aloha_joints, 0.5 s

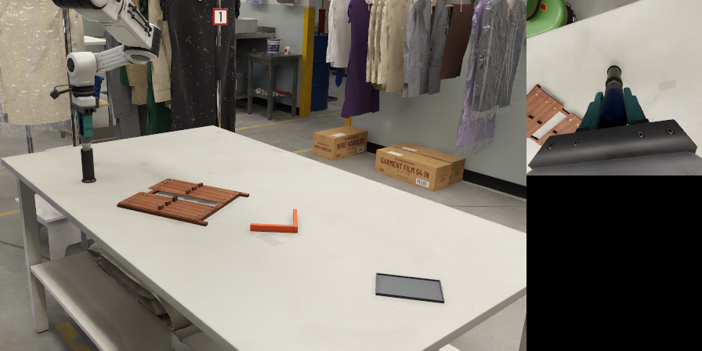R joints -33 66 -92 58 -110 75 -81, 535 527 172, 0 0 -100, 8 100 0, 34. Torso joints 605. Base. Camera -189 -1248 644, 61 72 -32, 77 -64 3
[-0.581, 1.145, -1.614, 1.020, -1.919, 1.317, -1.407, 0.36, 0.605, 0.000, 0.000, 0.000]

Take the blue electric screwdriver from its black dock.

[-0.533, 1.229, -1.572, 1.160, -1.885, 1.435, -1.347, 0.00, 0.605, 0.000, 0.000, 0.000]
